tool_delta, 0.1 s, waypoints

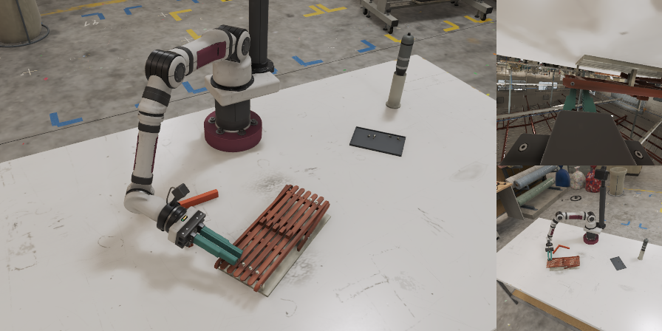R -28 765 647, 85 22 -47, 48 5 88, 11. Camera 827, 0 63 78, 100 0 0

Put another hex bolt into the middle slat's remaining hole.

R489506500500500500500
